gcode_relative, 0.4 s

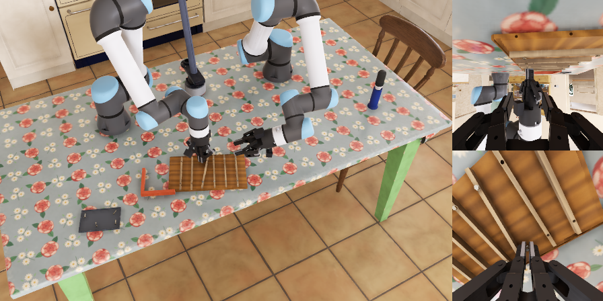R 453 -158 802, 0 0 -100, -83 -55 0, 5. L 512 -17 853, -39 -84 -37, 90 -43 1, 48. Camera 1603 -565 2151, -62 28 -73, 42 91 -1

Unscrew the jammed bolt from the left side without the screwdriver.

T1 G91 G1 X-0.7 Y0.2 Z0.0 A0.0 B0.1 C1.8 S0.4
T2 G91 G1 X0.0 Y0.1 Z0.0
